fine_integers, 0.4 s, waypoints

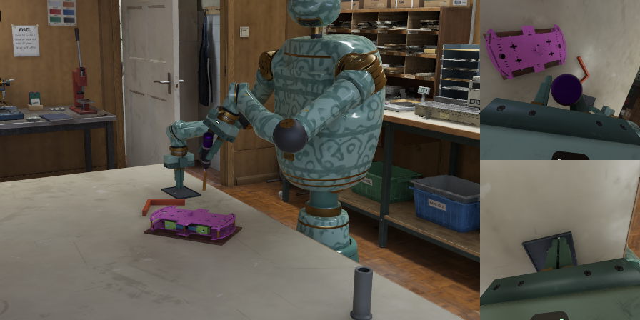R 338 -475 16, 0 1 -100, -100 -4 0, 2. L 421 -59 233, 41 -26 -87, 20 -91 37, 32. Base. Camera 1194 1558 626, -47 -85 -23, -88 48 1
33799,-47523,1622,-22652,21713,79,185,42145,-5904,23264,27298,3875,5496,3165,0,0,0

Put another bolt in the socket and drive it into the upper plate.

33806,-47521,4256,-22725,21780,-40,442,42127,-5914,23340,27302,3644,5543,0,2,4,1
